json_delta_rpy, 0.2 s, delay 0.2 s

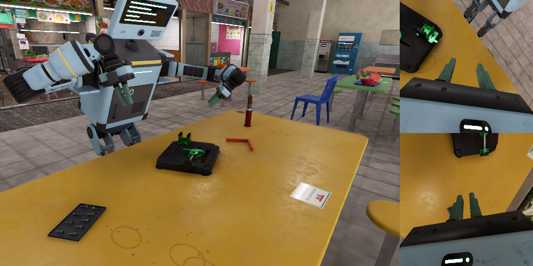R 463 -298 312, 32 12 -94, 81 48 34, 15. L 444 261 208, -55 -38 -74, -66 74 11, 49. Base. Camera 1230 -833 529, -58 74 -35, 78 62 3

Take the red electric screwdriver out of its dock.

{"left": {"position": {"x": 6.8, "y": 43.2, "z": 6.0}, "rotation": {"roll": 3.7, "pitch": -4.1, "yaw": 1.7}}}
